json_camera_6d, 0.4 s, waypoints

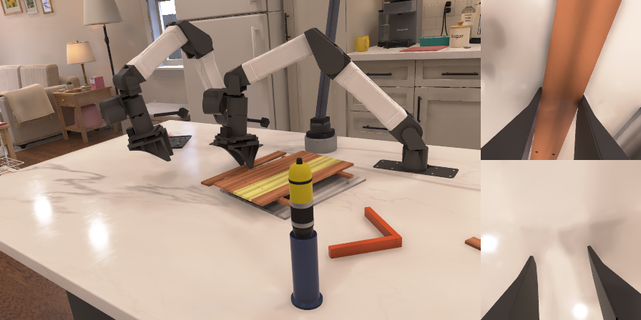R -215 -16 1234, 28 90 32, 1 33 -94, 49. L 19 11 1193, -3 98 21, 67 17 -72, 35. Camera 411, -10 -94 -32
{"right": {"position": [-0.215, -0.016, 1.234], "rotation": [0.960, -0.266, -0.086, 0.008, 0.333, -0.943], "gripper": 0.049}, "left": {"position": [0.019, 0.011, 1.193], "rotation": [0.740, -0.118, 0.662, 0.671, 0.172, -0.721], "gripper": 0.035}}

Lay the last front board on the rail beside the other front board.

{"right": {"position": [-0.214, -0.016, 1.234], "rotation": [0.960, -0.267, -0.086, 0.008, 0.333, -0.943], "gripper": 0.049}, "left": {"position": [0.021, 0.009, 1.192], "rotation": [0.741, -0.121, 0.661, 0.671, 0.164, -0.723], "gripper": 0.032}}
